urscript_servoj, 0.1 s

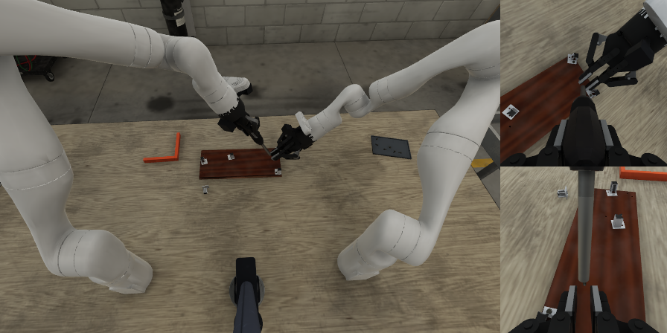R joints -32 58 -43 110 -23 35 122, 441 -132 77, -13 75 -65, 99 17 -1, 13. L joints 4 26 -41 103 -1 36 -5, 423 -31 230, 8 -45 -89, -56 -76 33, 28. Camera -90 -4 813, 55 -3 -84, -5 -100 0
servoj([-0.5640, 1.0068, -0.7459, 1.9255, -0.4040, 0.6148, 2.1361]) # right
rq_move(216) # right
servoj([0.0618, 0.4503, -0.7229, 1.8009, -0.0201, 0.6212, -0.0893]) # left
rq_move(171) # left

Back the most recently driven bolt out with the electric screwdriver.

servoj([0.0588, 0.4490, -0.7251, 1.8015, -0.0221, 0.6207, -0.0870]) # left
rq_move(254) # left
